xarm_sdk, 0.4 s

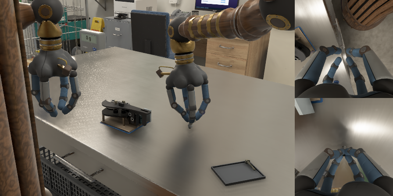R 548 -378 45, -10 -16 -98, 22 -96 14, 7, tips 0 -9 179, 11 2 179, 1 18 178, -17 -1 178. L 404 15 108, 0 0 -100, -100 3 0, 29, tips 0 24 179, 24 0 179, 0 -24 179, -23 1 179. Base. Camera -404 -375 488, 92 14 -37, 15 -99 1
right.set_servo_cartesian([548.0, -377.9, 44.5, 172.0, 7.9, 11.9])
right.set_gripper_position(33)
right.move_thumb(0.0, -9.4, 178.8)
right.move_index(11.2, 1.7, 179.1)
right.move_middle(1.3, 17.7, 177.8)
right.move_ring(-16.9, -1.5, 178.2)
left.set_servo_cartesian([404.4, 15.5, 108.1, 179.9, 0.2, -91.6])
left.set_gripper_position(124)
left.move_thumb(0.0, 24.1, 179.1)
left.move_index(23.9, 0.4, 178.6)
left.move_middle(0.0, -24.1, 178.9)
left.move_ring(-23.4, 0.5, 179.0)
base.move(0.0, 0.0, 0.0)

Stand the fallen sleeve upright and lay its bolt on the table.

right.set_servo_cartesian([554.0, -368.8, 41.5, 159.3, 19.8, 4.6])
right.set_gripper_position(15)
right.move_thumb(0.0, -7.5, 177.8)
right.move_index(6.9, -0.4, 177.3)
right.move_middle(0.2, 15.9, 176.8)
right.move_ring(-14.4, -0.1, 177.1)
left.set_servo_cartesian([404.5, 15.4, 108.0, 179.9, 0.1, -91.6])
left.set_gripper_position(123)
left.move_thumb(0.0, 24.0, 179.2)
left.move_index(24.3, 0.3, 178.8)
left.move_middle(0.0, -23.9, 179.2)
left.move_ring(-23.8, 0.4, 179.2)
base.move(-0.1, 0.0, 0.0)
